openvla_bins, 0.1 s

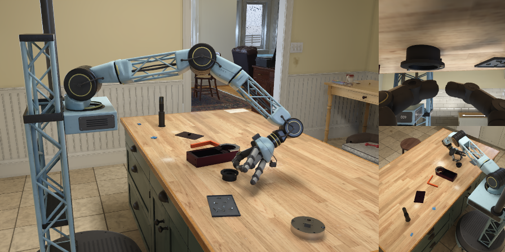R 188 167 1427, -82 57 -6, 20 20 -96, 9, tips 0 -17 158, 30 125 157, 0 15 160, -30 124 157. Camera 1362, 0 -96 -26

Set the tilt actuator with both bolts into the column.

129 128 129 129 137 123 25 128 128 128 128 128 128 128 128 128 128 128 128
